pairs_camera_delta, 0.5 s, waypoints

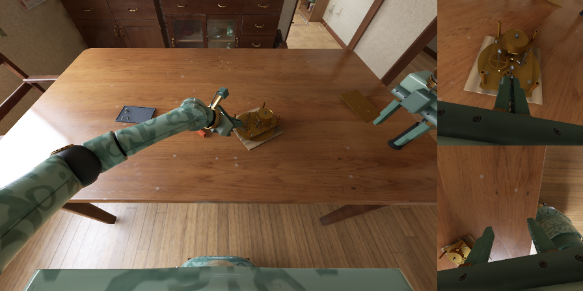R 418 -38 410, 0 57 82, 25 79 -55, 56. L 73 -83 622, 70 1 72, 49 72 -49, 4. Base. Head 0 55. Camera 535, 0 -57 -82

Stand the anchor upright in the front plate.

R: position x=-1 y=+0 z=-1 | L: position x=+0 y=+3 z=+5 grip=-3 | base forward=+0 left=+0 turn_left=+0.0
